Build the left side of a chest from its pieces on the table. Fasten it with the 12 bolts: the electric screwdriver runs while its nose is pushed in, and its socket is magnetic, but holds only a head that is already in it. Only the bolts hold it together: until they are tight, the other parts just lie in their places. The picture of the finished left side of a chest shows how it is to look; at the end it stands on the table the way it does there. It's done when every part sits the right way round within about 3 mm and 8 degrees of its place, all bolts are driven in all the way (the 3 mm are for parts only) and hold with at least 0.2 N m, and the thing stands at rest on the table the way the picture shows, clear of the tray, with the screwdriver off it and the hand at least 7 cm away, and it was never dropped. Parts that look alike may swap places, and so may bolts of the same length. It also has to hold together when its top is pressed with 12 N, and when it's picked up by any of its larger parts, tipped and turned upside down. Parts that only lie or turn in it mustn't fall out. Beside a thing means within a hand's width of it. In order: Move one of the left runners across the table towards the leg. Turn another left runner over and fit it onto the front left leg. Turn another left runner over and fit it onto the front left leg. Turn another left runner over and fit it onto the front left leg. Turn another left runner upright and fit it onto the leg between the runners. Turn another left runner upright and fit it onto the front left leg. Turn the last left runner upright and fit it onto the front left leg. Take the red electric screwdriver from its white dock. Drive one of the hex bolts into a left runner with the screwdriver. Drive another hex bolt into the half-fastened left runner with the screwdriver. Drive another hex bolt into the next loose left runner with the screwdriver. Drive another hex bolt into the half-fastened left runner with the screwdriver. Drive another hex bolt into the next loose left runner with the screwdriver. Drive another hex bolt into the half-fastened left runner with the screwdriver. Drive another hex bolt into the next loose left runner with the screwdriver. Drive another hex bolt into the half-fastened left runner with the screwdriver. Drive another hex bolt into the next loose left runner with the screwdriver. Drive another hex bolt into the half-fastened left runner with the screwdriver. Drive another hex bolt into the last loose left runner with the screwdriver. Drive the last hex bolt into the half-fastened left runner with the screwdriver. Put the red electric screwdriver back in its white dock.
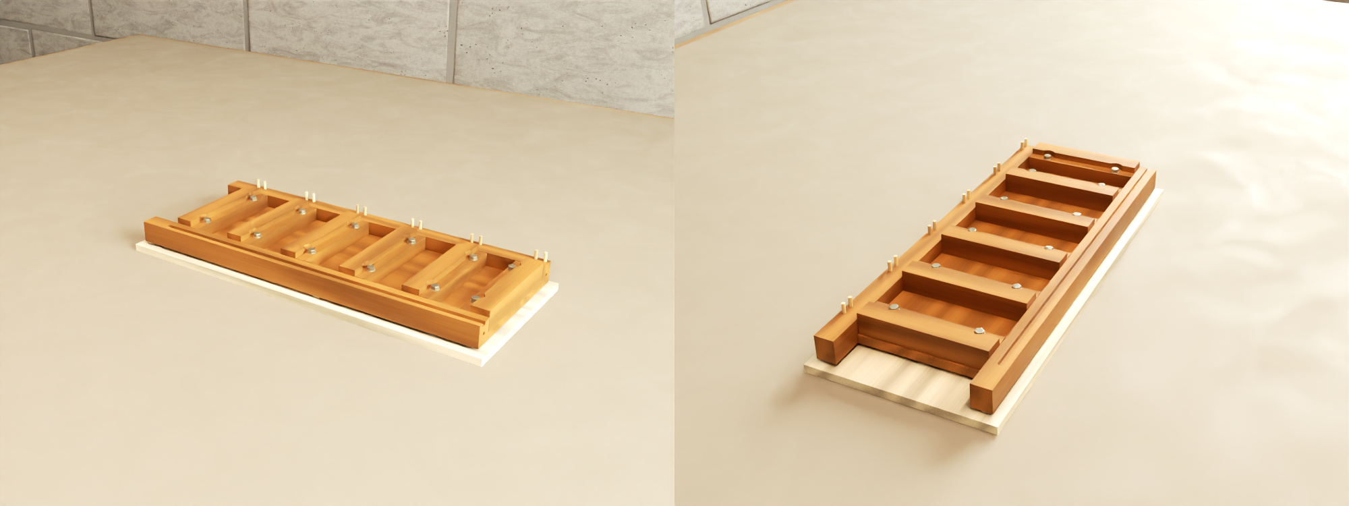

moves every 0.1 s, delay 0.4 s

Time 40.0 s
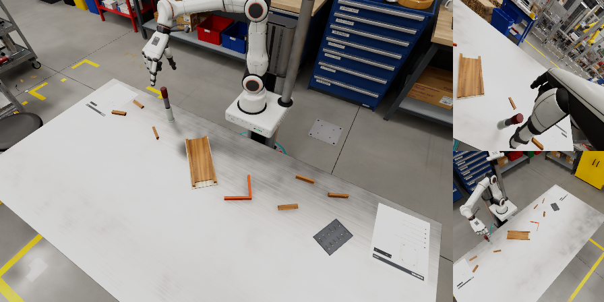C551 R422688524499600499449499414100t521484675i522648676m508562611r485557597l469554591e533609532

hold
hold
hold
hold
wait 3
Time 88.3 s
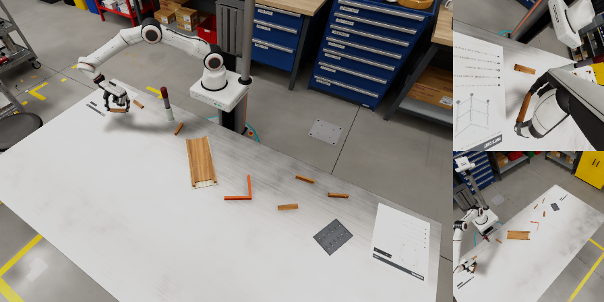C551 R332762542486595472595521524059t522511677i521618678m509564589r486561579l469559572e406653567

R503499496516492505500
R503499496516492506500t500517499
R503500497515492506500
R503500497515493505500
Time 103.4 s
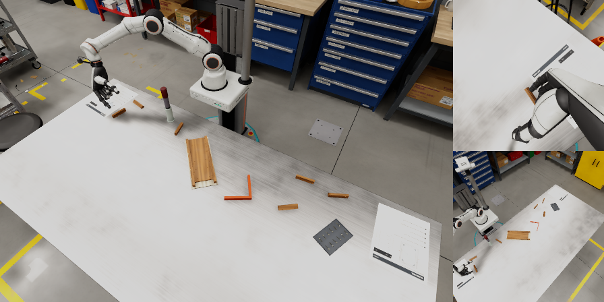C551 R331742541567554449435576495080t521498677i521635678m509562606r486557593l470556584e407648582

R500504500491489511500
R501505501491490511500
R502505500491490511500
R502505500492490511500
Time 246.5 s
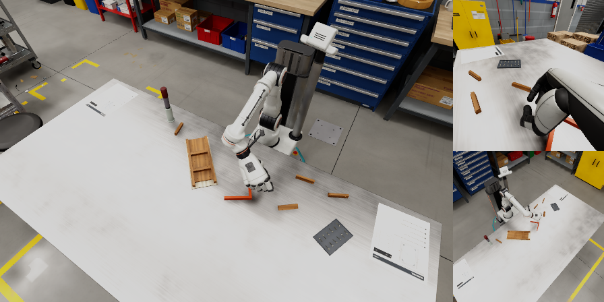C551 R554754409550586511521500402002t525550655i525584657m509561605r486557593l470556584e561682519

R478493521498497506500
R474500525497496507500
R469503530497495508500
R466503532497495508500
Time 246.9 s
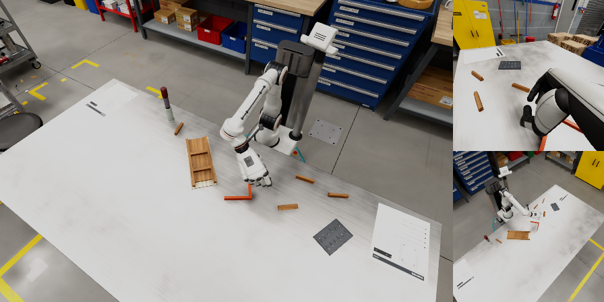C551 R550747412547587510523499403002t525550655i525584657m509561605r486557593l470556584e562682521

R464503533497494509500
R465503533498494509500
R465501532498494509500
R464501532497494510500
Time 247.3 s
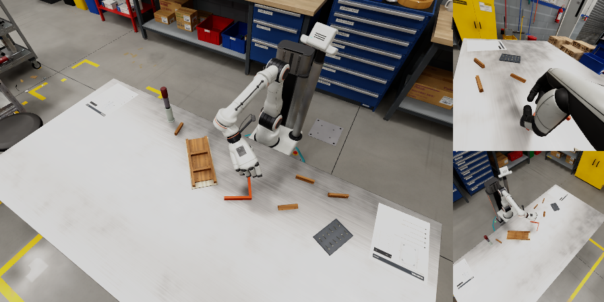C551 R537747424537593508529497404002t525550655i525584657m509561605r486557593l470556584e564682526

R463501532497494510500
R462501531498495509500
R463500529498495509500
R467500526498495509500
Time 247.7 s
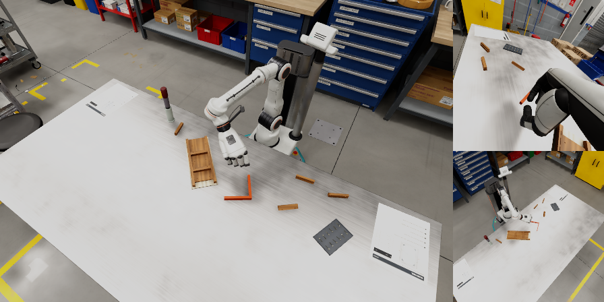C551 R521748438524597505537496407002t525550655i525584657m509561605r486557593l470556584e566681529

R472499522499495508500
R478499517499496506500
R484500511499498504500
R489500508500499503500
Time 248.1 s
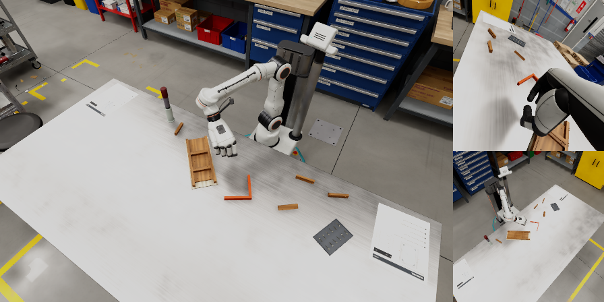C551 R504749451510599501544496410002t525550655i525584657m509561605r486557593l470556584e566681530

R493500505501499502500
R496500503500499502500
R498500501
hold
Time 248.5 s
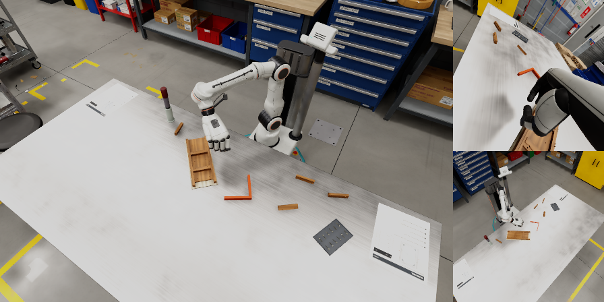C551 R495749457503600498548497413002t525550655i525584657m509561605r486557593l470556584e565681530

hold
hold
hold
hold
hold
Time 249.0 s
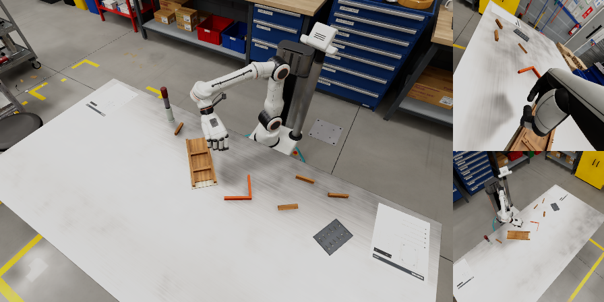C551 R493749458501600498549498413002t525550655i525584657m509561605r486557593l470556584e565681530

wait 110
R500499499
R497497494498502500500
R494494488496505501500
R492491482493507501500
R490488477491509501500
R488487476490510501500
R488485476489511500500t500497500i500503499
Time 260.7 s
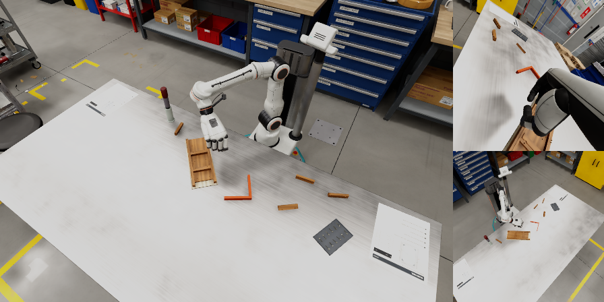C551 R492748456501600497547497412002t525550655i525584657m509561605r486557593l470556584e564681529

R487484477489511500500t499491500i499508499
R485484478489511501500t499486501i498513500
R484483479489512501500t498483504i497516504
R484482481490512500500t496483513i497517514
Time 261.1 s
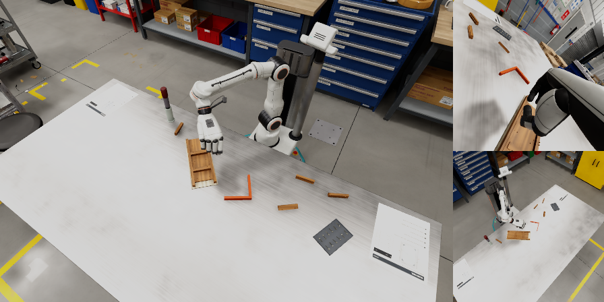C551 R487743445499599484535485407002t525550655i525584657m509561605r486557593l470556584e564681529

R483481481489512500500t497485518i498512519
R485483481489512500500t500483517i499516516
R498483478489511499500t502484509i500512507
R513484475489508499500t501484503i500519502
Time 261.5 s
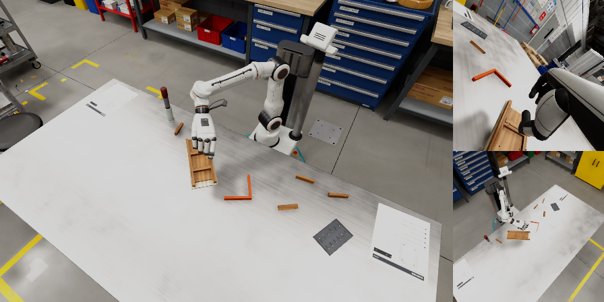C551 R480736435495595470518471406026t523534657i523600659m509561605r486557593l470556584e564681529

R530488474491504499500t502483500i500518500
R542492475493500499500t502487500i500513500
R546493477494498499500t499493500
R547493479494497498500t498498500
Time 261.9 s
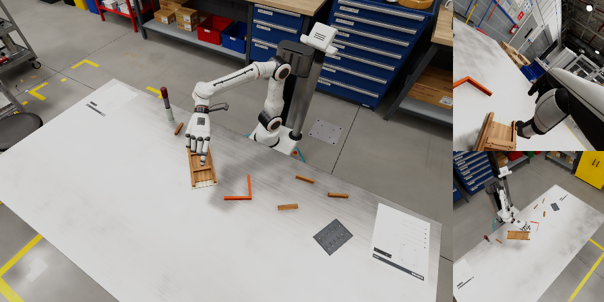C551 R477729424491590457502457410057t522512676i521619678m509561605r486557593l470556584e566681530

R547493480494497497500
R546493481495497497500
R546492480495496497500
R544490478494497496500
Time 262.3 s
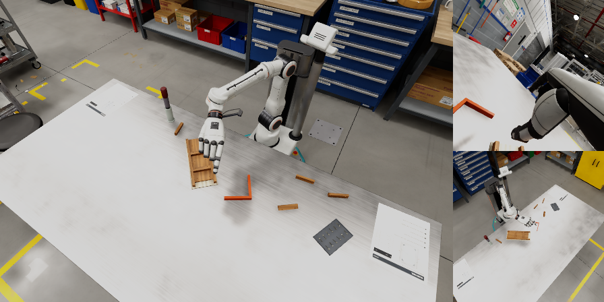C551 R494725413493586449501449414079t523498676i521635678m509561605r486557593l470556584e574682535

R537485475492502493500
R531482474490506490500
R526482474490508489500
R523485476491510488500
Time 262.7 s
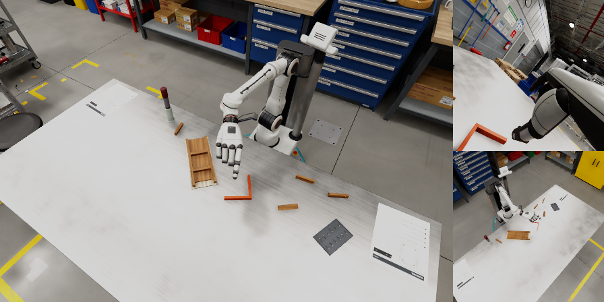C551 R514722403499582443502443418079t522498676i521635678m509561605r486557593l470556584e578683542

R522489478493511487500
R523494480494512487500
R524500481496512488500
R524505482499513488500
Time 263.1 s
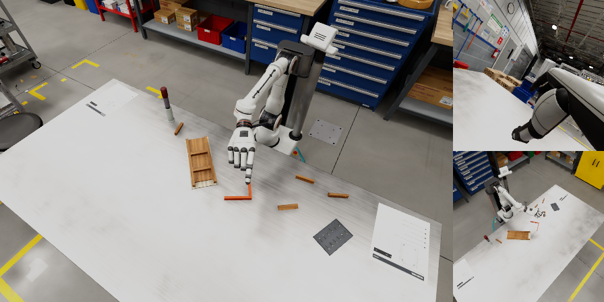C551 R527714390504574433485434427079t522498676i521635678m509561605r486557593l470556584e577683546

R523508482501514488500
R523510483501514488500
R523513486502513489500
R525515488503510489500
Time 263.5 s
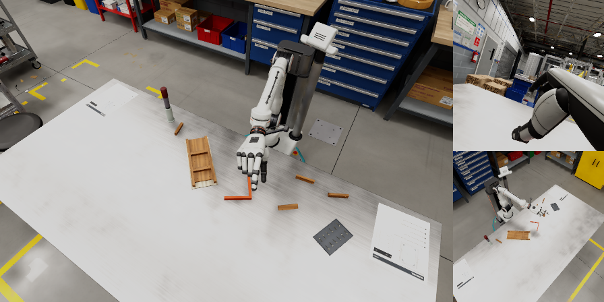C551 R537713380505568427460434436079t522498676i521635678m509561605r486557593l470556584e574683548

R533517487504505491500
R541517484504501494500
R545516484504499496500
R545514485504498496500
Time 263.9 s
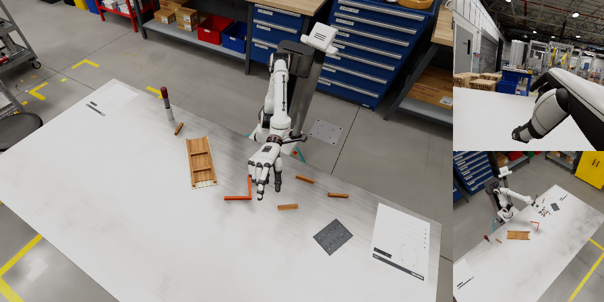C551 R547718373502570428437445445079t522498676i521635678m509561605r486557593l470556584e569682543

R545513485504498495500
R544513485504499495500
R539514487504502495500
R531515491504505494500
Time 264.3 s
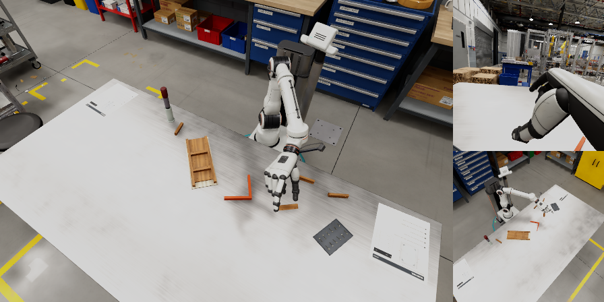C551 R565726366507573432430455444079t522498676i521635678m509561605r486557593l470556584e567681534

R513516500505508493500
R496515509506511494500
R488513514506512494500
R487513516507512494500
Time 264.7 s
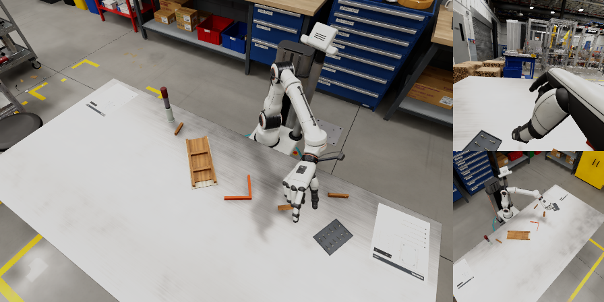C551 R584732359511577437426464443079t522498676i521635678m509561605r486557593l470556584e570682522

R487514517507512495500
R488514517507511496500
R490515518507511496500
R490515518507511495500
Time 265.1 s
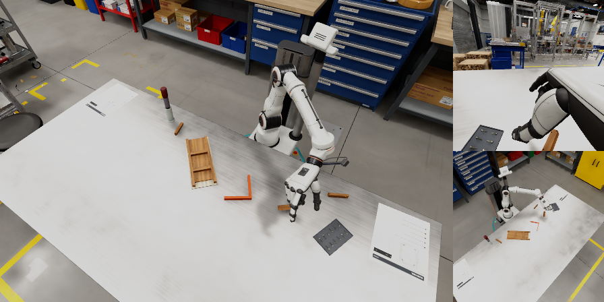C551 R583739363509581442414476455079t522498676i521635678m509561605r486557593l470556584e572682518

R492515519507511495500
R493514519507510496500
R494514519507509497500
R494513518506508497500
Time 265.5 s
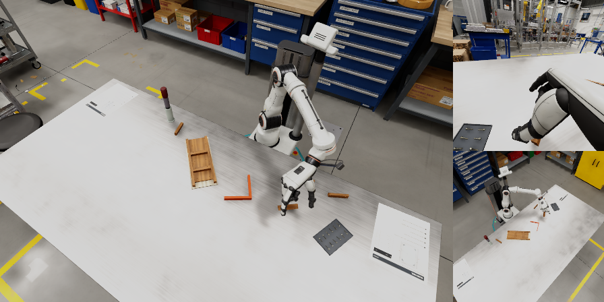C551 R578746371505585448406487469079t522498676i521635678m509561605r486557593l470556584e572683517

R495510514505507498500
R496507510504505499500
R497506506503502499500
R498505504
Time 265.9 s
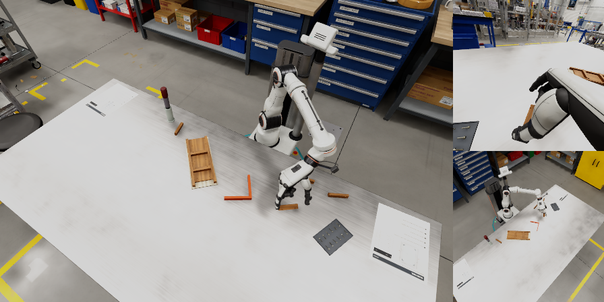C551 R576753379504590456402496482079t522498676i521635678m509561605r486557593l470556584e572683516

R499502502501500500500
hold
R499499501
hold
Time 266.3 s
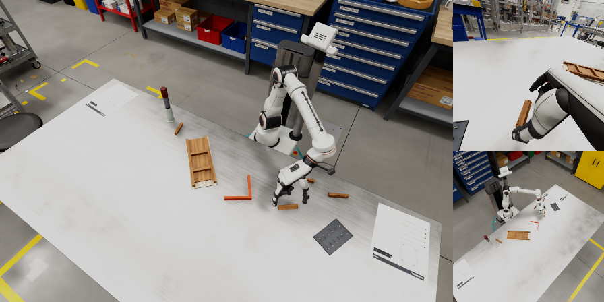C551 R575757383504591460401499488079t522498676i521635678m509561605r486557593l470556584e572683516

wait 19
R500503501
R500509501
R500513501
R500514501
R499513501
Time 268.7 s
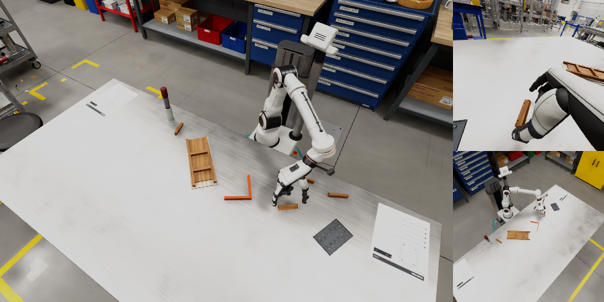C551 R574758384503592460401498488079t522498676i521635678m509561605r486557593l470556584e572683516

R499511501
R499507501
R499504501
hold
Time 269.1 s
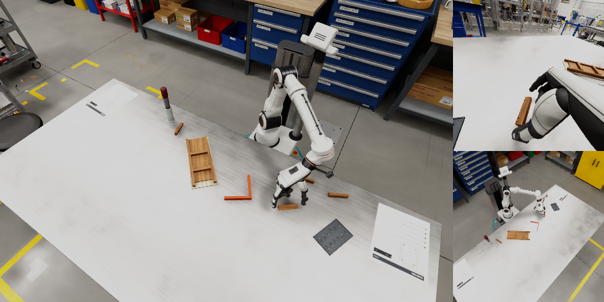C551 R575763384503592460401498488079t522498676i521635678m509561605r486557593l470556584e573683515

R499500501
hold
R500499501
hold
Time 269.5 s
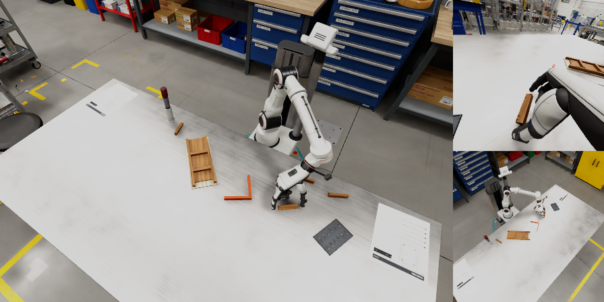C551 R575767384503592460401498488079t522498676i521635678m509561605r486557593l470556584e573683514

Rt500505500i500496500
Rt500510500i500490500
Rt500513500i500487500
Rt500513500i500487500
Rt499512500i500487500
Rt500508499i500499500
Rt500504500i501495500m500500499r500500499l500500499
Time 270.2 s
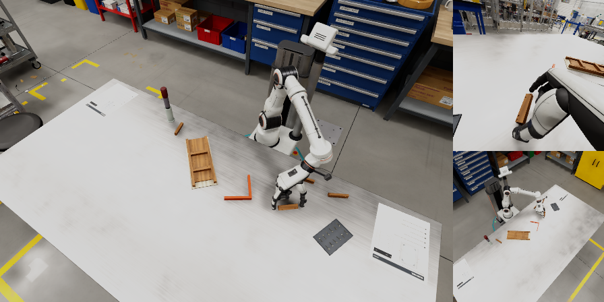C551 R575767384503592460401498488073t522502676i521630678m509561605r486557593l470556584e573683514

Rt501510500i501489500m500500496r500500496l500500496
Rt500512500i501482499m500499495
Rt501514500m500500495r500500496l501500496
Rt500517499i501482499m500500495r500500496l501501496
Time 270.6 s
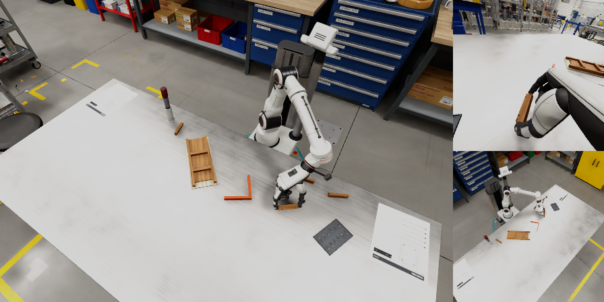C551 R575767384503592460401498488058t521512676i521621678m509561605r486557593l470556584e573683514

Rm500500495r500501496
Rm500500496r500501496l500501497
Rm500500496r500501496l500500497
Rm500500496r500501496l500501497
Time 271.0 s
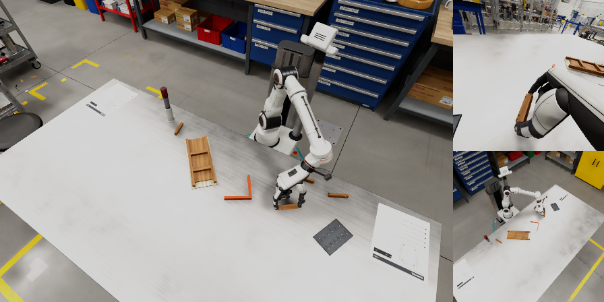C551 R575767384503592460401499488057t522512676i521619678m509561601r486557589l470556580e573683514

Rm500500496r500501496l500501497
Rt501517499m500501497
Rm500502497r499502498l499501498
Rr499502498l499501499
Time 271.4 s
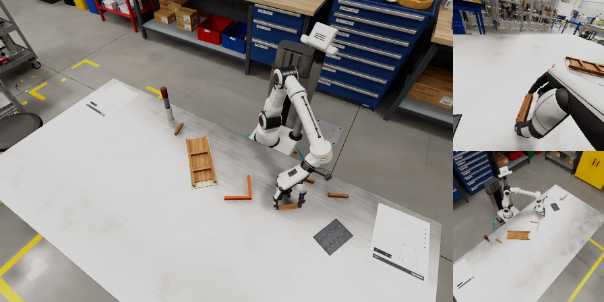C551 R575767384503592460401499488057t521512676i521619678m509561595r486558584l471557576e573683514

Rm500502498l499501499
R499497501501500500500r500501499
R500489501501499501500
R501484500502497502500
R501486499505495504500
